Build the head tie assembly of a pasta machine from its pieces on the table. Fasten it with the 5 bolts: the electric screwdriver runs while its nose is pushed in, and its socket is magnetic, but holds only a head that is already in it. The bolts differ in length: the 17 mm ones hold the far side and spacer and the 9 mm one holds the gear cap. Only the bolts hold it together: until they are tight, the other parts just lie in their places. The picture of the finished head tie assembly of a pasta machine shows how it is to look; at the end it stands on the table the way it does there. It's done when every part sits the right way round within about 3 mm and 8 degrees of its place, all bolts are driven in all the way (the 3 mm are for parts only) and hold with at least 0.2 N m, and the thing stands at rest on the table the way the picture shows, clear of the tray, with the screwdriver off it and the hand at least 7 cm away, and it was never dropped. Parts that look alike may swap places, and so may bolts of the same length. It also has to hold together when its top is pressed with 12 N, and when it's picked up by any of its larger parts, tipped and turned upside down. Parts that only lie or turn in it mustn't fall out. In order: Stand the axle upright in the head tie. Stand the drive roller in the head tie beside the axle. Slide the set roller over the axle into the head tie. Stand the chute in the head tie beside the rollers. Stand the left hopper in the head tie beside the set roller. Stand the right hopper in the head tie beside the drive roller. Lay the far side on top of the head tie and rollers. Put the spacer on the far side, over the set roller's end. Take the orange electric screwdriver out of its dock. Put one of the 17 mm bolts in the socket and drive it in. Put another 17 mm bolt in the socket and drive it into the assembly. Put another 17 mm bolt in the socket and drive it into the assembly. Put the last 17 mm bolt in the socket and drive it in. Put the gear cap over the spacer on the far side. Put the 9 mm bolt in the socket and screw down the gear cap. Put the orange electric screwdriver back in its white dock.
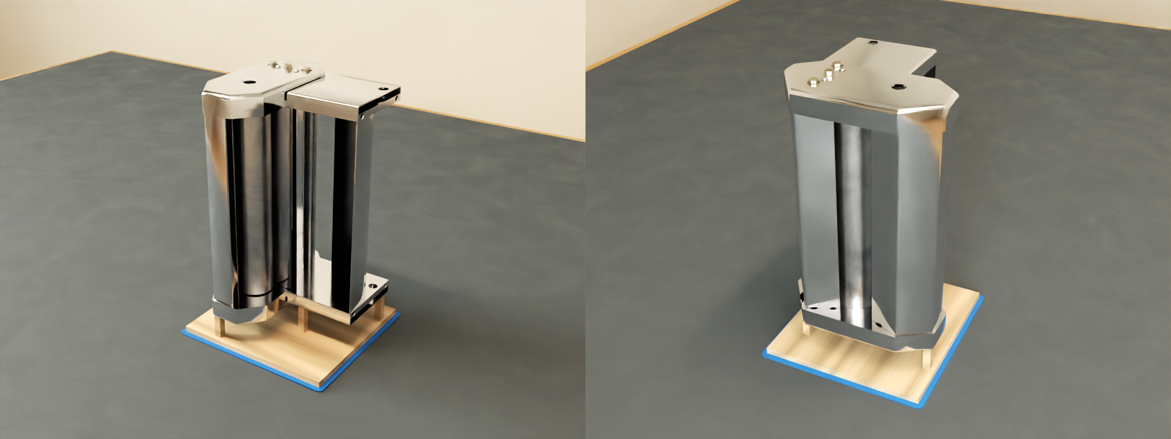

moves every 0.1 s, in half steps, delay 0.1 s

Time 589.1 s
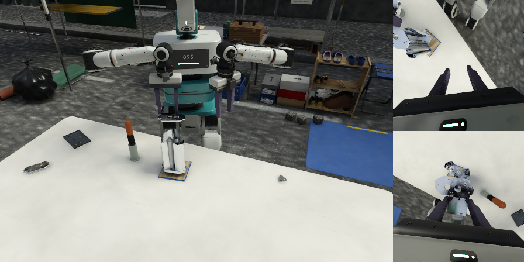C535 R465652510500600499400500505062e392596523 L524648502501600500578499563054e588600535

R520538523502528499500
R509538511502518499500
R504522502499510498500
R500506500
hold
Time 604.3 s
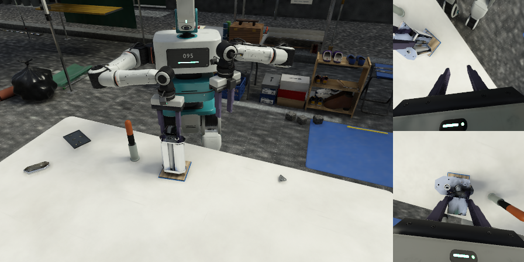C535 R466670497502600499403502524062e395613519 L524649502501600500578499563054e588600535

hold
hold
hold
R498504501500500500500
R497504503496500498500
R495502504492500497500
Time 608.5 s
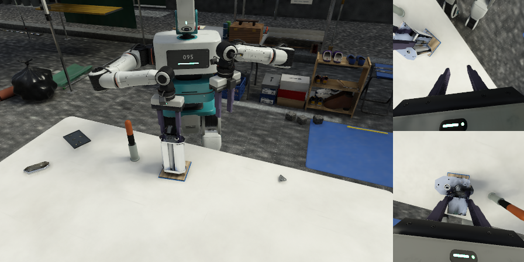C535 R466670497501600499403502525062e396615519 L524648502501600500578499563054e588600535

hold
R499502498
hold
R500496500
R500488500
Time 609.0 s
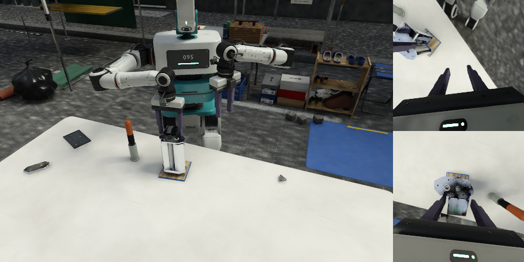C535 R466671497500600500403500525078e396615519 L524648502501600500578499563054e588601535

R500482500
R501480502
R502484493e503482500
R506494471 Le500496500
R512500453
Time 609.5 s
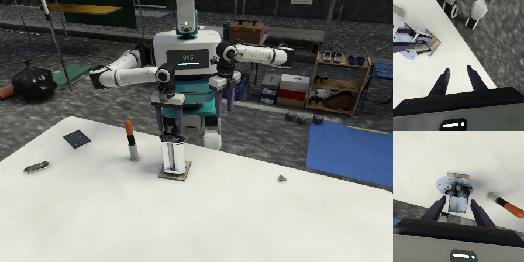C535 R466667496500600500403500525078e397612519 L524648502501600500578499563054e588601535

R514502446499500498500
R509508455
R503510476
R500512494
R501510502
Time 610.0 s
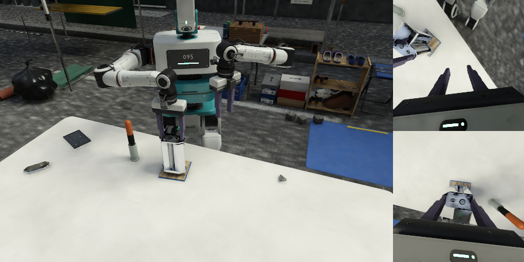C535 R468667485501600500403501525078e402611517 L524648501501600500578499563054e588600535

R501508502
hold
hold
hold
hold
hold
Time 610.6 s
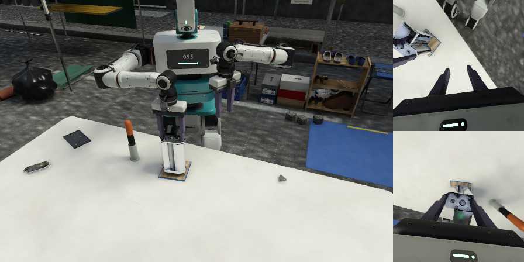C535 R469669485501600499403502525078e402611517 L524648502501600500578499563054e588600535

R500506500
R500508500
hold
R497510500
R497512500
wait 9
Re504512499
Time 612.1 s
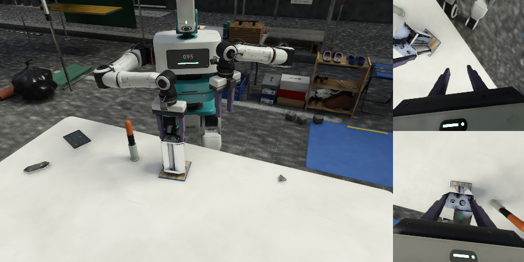C535 R469669485502600499403502525078e401612517 L524648502501600500578499563054e588600535

hold
hold
hold
hold
R500512500
hold
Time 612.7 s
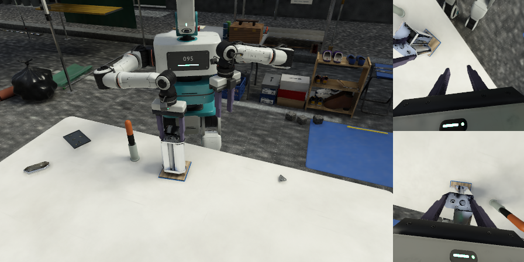C535 R469669485502600499403502525078e402613517 L524648502501600500578499563054e588601535

R498514501
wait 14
Re504516499
R499514498500498503500
R497514497500496503500
hold
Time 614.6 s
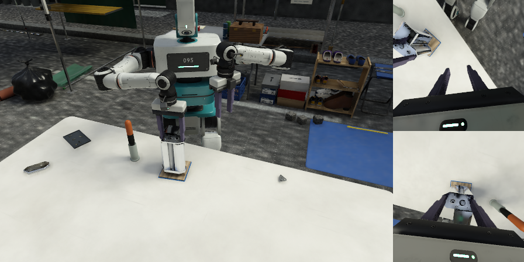C535 R469669485502600499403502525078e402614517 L524648502501600500578499563054e588603535

R500512500
hold
R498514501503502503500
R500514503501504502500
R500514503500506503500
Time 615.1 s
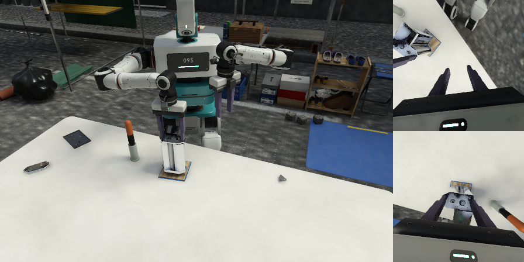C535 R469669485502600499403502524078e402614517 L524648502501600500578499563054e588602535

R498514501
R497514503
R496514501
R496514498501498502500
R497514497501496502500
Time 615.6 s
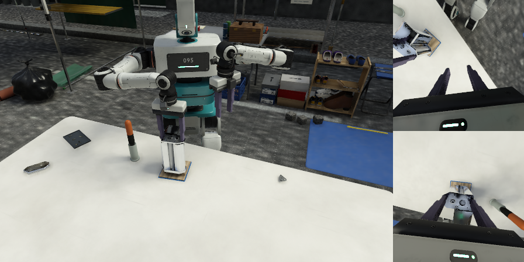C535 R469669485502600499404502527078e402614517 L524648502501600500578499563054e588602535

R500514500
R500514500501500504500
hold
R497516500
hold
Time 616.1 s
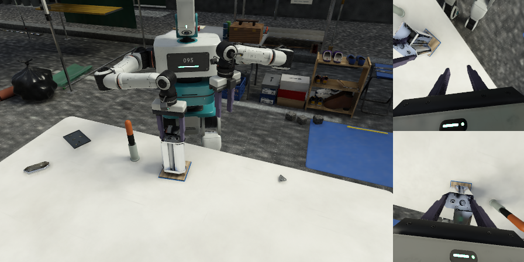C535 R469669485502600499403502525078e402614517 L524648502501600500578499563054e588602535

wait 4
R497516500500498503500
R497516497500494503500
R497516497503494503500
R502516499
R501516502500502503500
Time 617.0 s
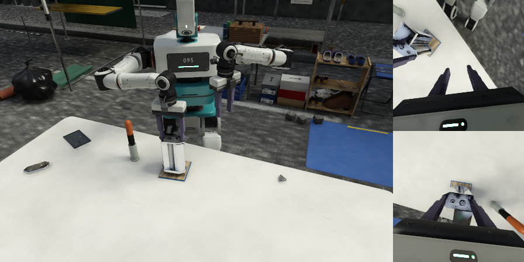C535 R469669485502600500402502522078e402614517 L524648502501600500578499563054e588602535

R500516503500506503500
R500516503500508503500
R498516504500510503500
hold
R497514503
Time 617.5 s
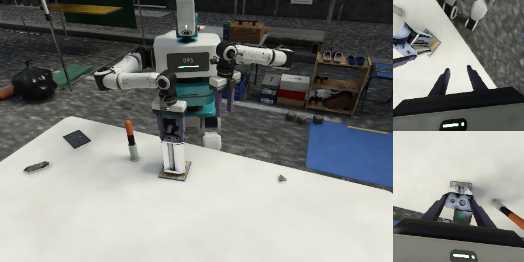C535 R469669485502600498404503528078e402614517 L524648502501600500578499563054e588602535

R496514501503498503500
R496516498503494503500
R497514497
R500514500
R500516500
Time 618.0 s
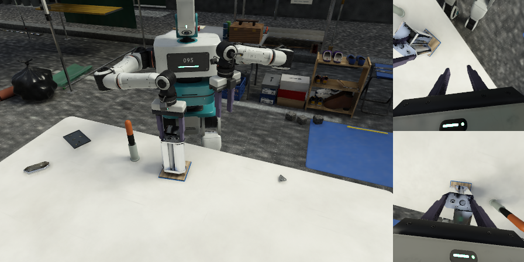C535 R469669485502600499403502525078e402614517 L524648502501600500578499563054e588602535

hold
hold
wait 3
Re506522498
R497514500
R496508501500498503500
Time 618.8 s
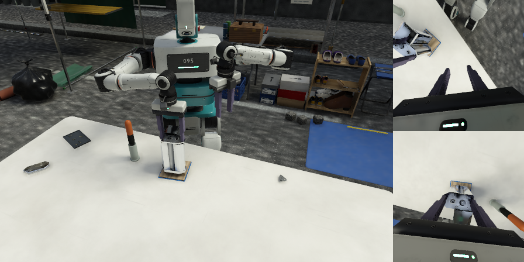C535 R469669485502600499403502525078e402616517 L524648502501600500578499563054e587603535

R494502502
R496496501
R495490507
R492488528e487480506
R490490546501500502500e475472511
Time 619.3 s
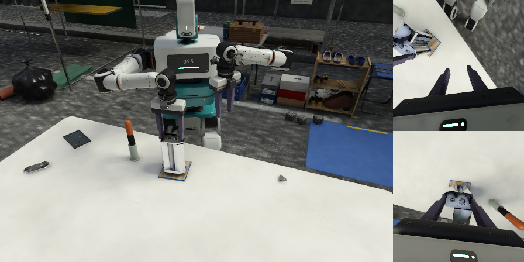C535 R468667487501600499403501525078e402616517 L524648502501600500578499563054e587603535

R488494553
R491500548
R497510527
R501516507
R500516500
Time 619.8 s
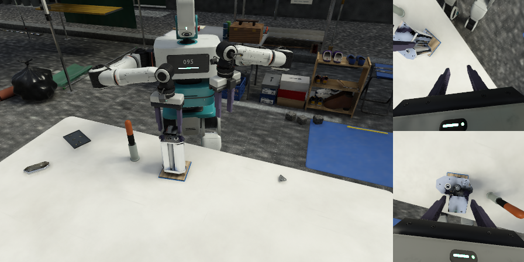C535 R465667497501600499403501525078e396613520 L524648502501600500578499563054e587603535

R502514499
R502510499
R502506499
hold
hold
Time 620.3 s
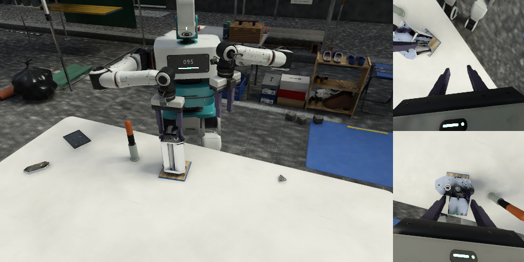C535 R466670497501600500403501525078e396614519 L524648502501600500578499563054e587603535

R500500500500500500460
R500500500500500500460
R500500500500500500460
hold
R500500500500500500490
R500500500500500500490
R500500500500500500490
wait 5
R500502500497500500500
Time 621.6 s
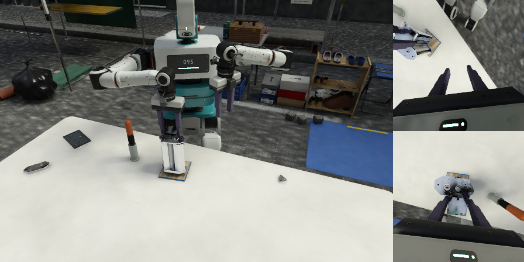C535 R466670497501600500403501525062e396614519 L524648502501600500578499563054e587603535

R498506501492498497500
R498510501492498494500
R498510501496498495500
R500508500502498499500
R502508499507500502500
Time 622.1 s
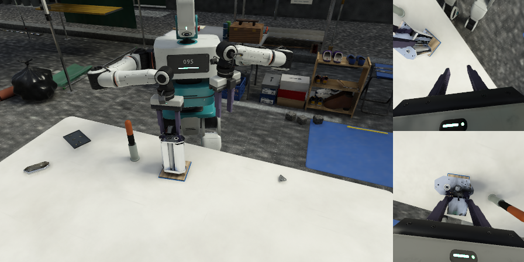C535 R465671497502600496403503523062e394614520 L524648502501600500578499563054e587603535

R500510500508500503500
hold
hold
R500508500
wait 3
Re497516500
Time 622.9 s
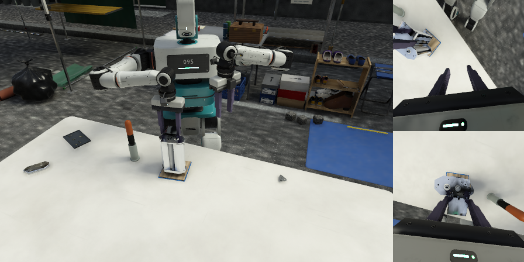C535 R465671497500600499403500523062e396614519 L524648502501600500578499563054e587603535

hold
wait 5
R500508500502500499516
hold
hold
hold
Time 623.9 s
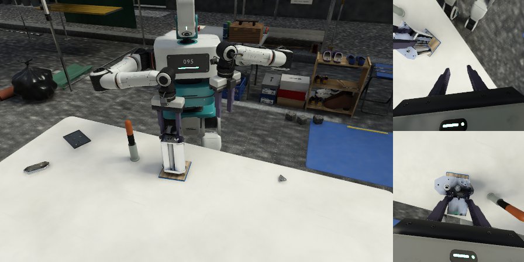C535 R465671497499600499403500523062e396616519 L524648502501600500578499563054e587603535

hold
hold
R500498500
R503492500
R502484499
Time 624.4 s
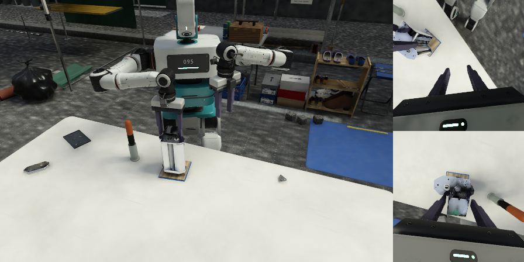C535 R465672497500600500403500523078e396616519 L524648502501600500578499563054e587603535

R500480500
R500480494
R505484472
R508490451
R511498445499500498500
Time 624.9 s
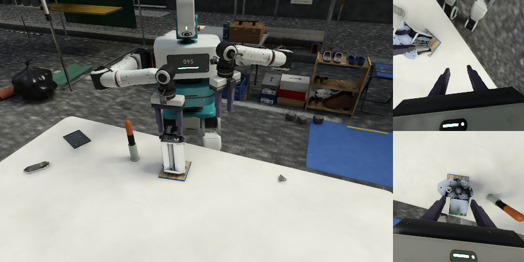C535 R466667493500600500403500524078e398614519 L524648502501600500578499563054e587603535

R512502453
R506508474
R502510493
R498510501
R498508501
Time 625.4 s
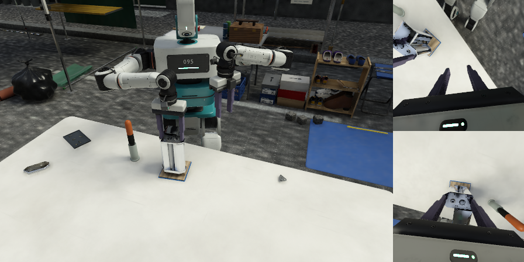C535 R468668485501600500403501523078e402614517 L524648502501600500578499563054e587603535

hold
hold
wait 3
R500502500
R500506500
R500508500
